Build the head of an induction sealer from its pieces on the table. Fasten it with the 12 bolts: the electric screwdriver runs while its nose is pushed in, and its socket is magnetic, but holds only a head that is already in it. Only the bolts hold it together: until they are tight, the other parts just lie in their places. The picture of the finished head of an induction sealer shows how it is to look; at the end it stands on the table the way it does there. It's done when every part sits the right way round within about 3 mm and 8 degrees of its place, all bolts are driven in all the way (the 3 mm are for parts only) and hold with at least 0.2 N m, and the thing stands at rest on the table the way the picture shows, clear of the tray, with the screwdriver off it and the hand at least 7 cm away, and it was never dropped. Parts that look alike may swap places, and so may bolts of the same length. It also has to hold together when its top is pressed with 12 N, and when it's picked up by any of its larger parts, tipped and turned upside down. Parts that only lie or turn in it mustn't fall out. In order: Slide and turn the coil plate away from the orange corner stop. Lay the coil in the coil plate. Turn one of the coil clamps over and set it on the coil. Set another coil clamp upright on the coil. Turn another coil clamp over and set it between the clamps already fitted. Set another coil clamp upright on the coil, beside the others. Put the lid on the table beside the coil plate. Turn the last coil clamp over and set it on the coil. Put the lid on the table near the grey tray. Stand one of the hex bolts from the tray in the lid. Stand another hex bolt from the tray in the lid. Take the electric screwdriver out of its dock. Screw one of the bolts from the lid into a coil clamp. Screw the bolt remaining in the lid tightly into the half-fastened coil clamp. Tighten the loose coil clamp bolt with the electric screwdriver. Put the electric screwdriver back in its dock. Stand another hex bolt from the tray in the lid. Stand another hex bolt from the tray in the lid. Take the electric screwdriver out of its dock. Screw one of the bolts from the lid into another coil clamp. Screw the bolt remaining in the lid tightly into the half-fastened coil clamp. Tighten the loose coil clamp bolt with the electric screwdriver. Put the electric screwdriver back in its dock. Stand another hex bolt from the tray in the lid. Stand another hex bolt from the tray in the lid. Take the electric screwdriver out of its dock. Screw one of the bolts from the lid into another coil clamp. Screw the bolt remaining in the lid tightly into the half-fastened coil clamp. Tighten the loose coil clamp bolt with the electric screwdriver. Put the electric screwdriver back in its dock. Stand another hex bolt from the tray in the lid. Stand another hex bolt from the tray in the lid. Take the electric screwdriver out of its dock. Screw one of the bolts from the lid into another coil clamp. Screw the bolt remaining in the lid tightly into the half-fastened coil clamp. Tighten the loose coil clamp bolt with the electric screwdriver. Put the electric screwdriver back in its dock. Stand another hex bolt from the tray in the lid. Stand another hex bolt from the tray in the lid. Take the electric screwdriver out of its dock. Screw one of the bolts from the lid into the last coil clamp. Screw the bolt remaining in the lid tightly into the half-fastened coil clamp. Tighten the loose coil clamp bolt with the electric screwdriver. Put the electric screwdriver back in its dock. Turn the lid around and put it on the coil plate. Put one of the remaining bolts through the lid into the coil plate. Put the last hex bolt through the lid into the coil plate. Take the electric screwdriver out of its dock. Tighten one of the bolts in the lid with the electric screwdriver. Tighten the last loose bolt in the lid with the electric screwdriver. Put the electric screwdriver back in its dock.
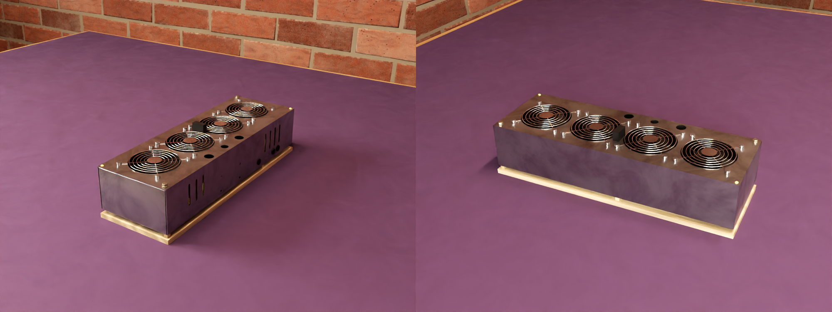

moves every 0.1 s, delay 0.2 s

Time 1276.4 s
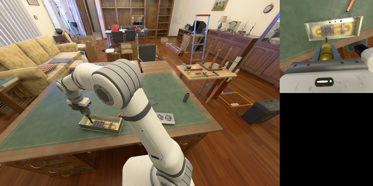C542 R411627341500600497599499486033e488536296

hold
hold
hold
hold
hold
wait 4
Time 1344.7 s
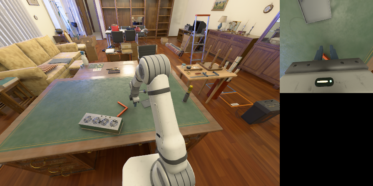C542 R491664397493600501531503405023e516543329

R519502515500509500500
R519503516500509500500
R520505515500510501500
R520505515500510501500
R521504516499510501500
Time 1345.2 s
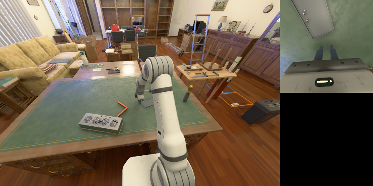C542 R502666405492600501513502401023e521547335

R527505520499513501500
R534506524499516501500
R535506524499517501500
R531506522499515500500
R523505517499511500500
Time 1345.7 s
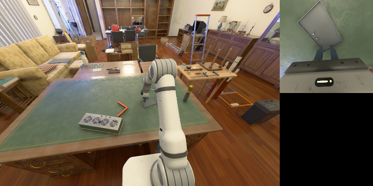C542 R516669415490599501491500400023e527551341

R516503512500508500500
R508501506
R503500501500501500500
R500500500
hold
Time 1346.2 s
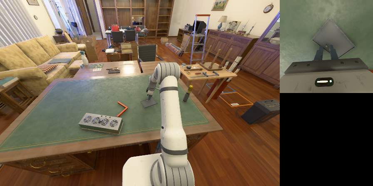C542 R528671423490599502473499404023e533557346

hold
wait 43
R500500500500500500497
R500501500
R500502500
R500503500500500500497
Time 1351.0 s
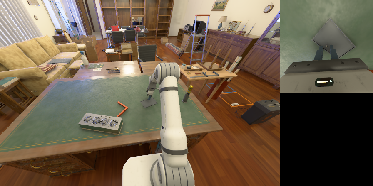C542 R528671423490599502473499404023e533557346

R500504499
R500506499501501500497
R500507499
R500507500500500500496
R500507500
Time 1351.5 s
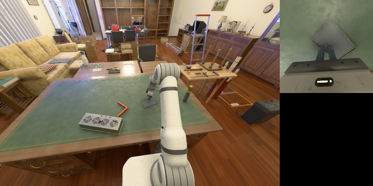C542 R528674423490599502472499404014e533558347

R500506500
R501504499
hold
hold
R500500500500500500497
